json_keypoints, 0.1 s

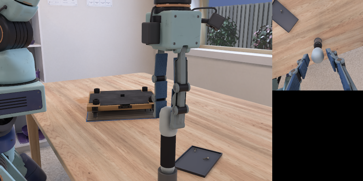R 250 -481 217, -1 1 -100, -13 -99 -1, 54. Base. Camera -43 -867 375, 48 84 -24, 87 -50 -1
{"arm": {"points": [250.9, -482.5, 336.7, 254.9, -444.2, 217.2, 245.2, -517.3, 216.2]}, "base": [0.0, 0.0, 0.000]}

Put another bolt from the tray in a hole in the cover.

{"arm": {"points": [251.7, -482.0, 361.5, 255.7, -443.7, 242.0, 246.0, -516.7, 241.0]}, "base": [0.0, 0.3, 0.000]}
